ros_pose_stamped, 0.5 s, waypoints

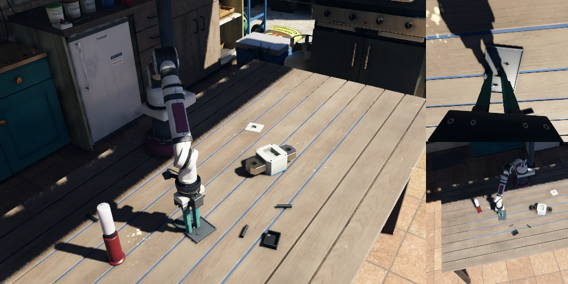R 367 -296 15, 0 0 -100, 17 99 0, 18. Camera 943 -900 860, -52 65 -56, 80 60 -4
pose: {position: {x: 0.3673, y: -0.2956, z: 0.0150}, orientation: {x: 0.086, y: 0.996, z: 0.001, w: 0.000}}
gripper: {position: 0.0182}

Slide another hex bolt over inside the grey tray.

pose: {position: {x: 0.3574, y: -0.2878, z: 0.0267}, orientation: {x: 0.140, y: 0.990, z: 0.000, w: 0.001}}
gripper: {position: 0.0188}
